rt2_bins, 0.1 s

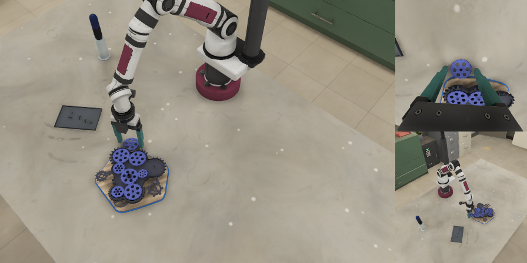R 408 -33 19, 5 3 -100, -47 88 0, 66. Camera 731 574 1024, -42 -39 -82, -68 73 0

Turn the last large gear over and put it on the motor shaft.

0 128 128 128 128 128 128 58
